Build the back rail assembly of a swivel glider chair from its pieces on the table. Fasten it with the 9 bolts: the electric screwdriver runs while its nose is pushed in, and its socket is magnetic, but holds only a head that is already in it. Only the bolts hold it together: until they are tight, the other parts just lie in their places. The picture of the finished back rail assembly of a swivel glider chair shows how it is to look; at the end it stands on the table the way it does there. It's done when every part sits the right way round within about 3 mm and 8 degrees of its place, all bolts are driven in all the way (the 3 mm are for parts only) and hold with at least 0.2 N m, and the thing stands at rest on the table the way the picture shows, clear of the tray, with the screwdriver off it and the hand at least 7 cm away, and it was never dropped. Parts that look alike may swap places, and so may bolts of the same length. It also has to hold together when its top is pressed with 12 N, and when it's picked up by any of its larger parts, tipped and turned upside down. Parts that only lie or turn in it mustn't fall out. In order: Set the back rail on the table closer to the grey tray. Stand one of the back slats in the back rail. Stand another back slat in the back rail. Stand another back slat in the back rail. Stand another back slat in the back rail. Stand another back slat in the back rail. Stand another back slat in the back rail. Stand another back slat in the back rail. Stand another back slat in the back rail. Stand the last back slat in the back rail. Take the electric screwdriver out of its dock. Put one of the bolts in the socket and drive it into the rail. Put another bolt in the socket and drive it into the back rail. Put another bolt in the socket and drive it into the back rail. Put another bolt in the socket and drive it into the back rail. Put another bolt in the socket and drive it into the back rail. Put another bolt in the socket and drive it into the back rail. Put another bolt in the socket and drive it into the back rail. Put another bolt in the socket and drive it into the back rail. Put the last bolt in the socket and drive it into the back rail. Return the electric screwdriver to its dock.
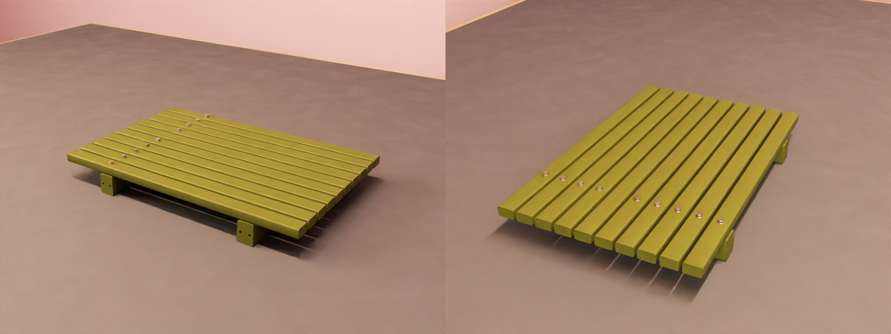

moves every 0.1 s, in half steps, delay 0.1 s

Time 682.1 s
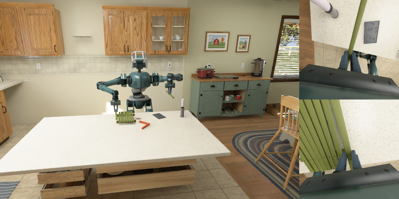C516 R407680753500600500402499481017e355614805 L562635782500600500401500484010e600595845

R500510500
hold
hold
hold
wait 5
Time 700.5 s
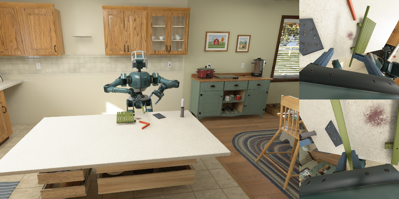C516 R478666763547588507413548488017e381615785 L514647755442581491420442487101e587609822

R421542486491506566500 L597478553506500464500
R423548485490506564500 L595480553506502464500
R439554491492504550500 L596486555508502464500
R466552493495502528500 L599480554508500464500
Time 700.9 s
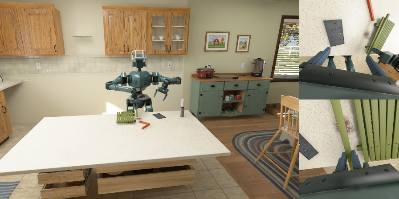C516 R462676760505600500401505490017e388609782 L534642766465593495408465486110e594602831

R487546500499500512500 L599478554506500464500
R496532502 L597476553507500466500
R498518501 L589476550507500468500
L572478542505500473500
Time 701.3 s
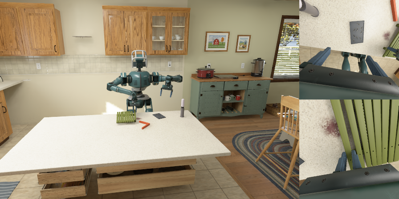C516 R461683760500600500400500490017e390611781 L556637778491600499402491484110e599598841

L552486531503500479500
L534492522504500485500
L521496512503500492500
hold
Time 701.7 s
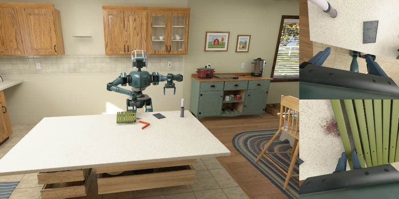C516 R461683760500600500400500490017e390612781 L562635782500600501401500484110e600597845

hold
R500500500
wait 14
R500506500
R499512498503500501500
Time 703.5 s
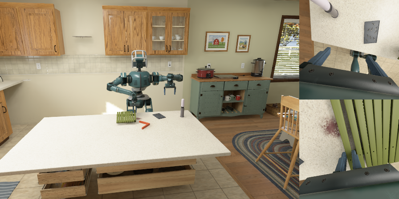C516 R461683760500600500400500490017e390612781 L563635782500600501401500484110e600597845

R499514498
R499510498502502499500
R500508500
R500506500
